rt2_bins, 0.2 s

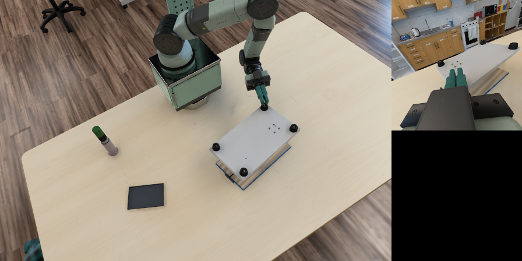R 344 170 178, 93 -34 -14, -34 -94 -5, 6. Camera 894 -322 1084, -53 18 -83, 49 86 -13

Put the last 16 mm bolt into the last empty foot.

0 128 127 124 128 128 128 255
